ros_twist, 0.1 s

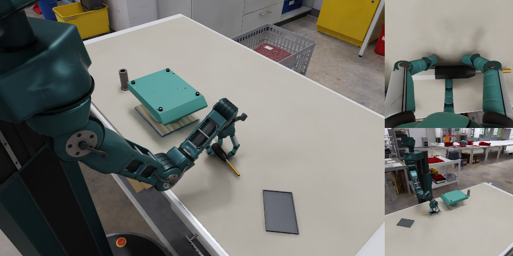R 296 434 16, 3 -2 -100, 29 -96 3, 59, tips 0 -37 152, 34 20 153, -32 19 152. Base. Camera 450 -329 813, -25 70 -67, 94 33 1

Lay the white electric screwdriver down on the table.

twist: {linear: {x: -0.001, y: 0.002, z: 0.010}, angular: {x: 0.00, y: 0.00, z: 0.00}}
gripper: {position: 0.072}
thumb: {thumb_x: 0.000, thumb_y: -0.006, thumb_z: -0.010}
index: {index_x: 0.000, index_y: 0.000, index_z: 0.000}
middle: {middle_x: 0.000, middle_y: 0.000, middle_z: 0.000}
cmd_vel: {linear: {x: 0.000, y: 0.000}, angular: {z: 0.00}}
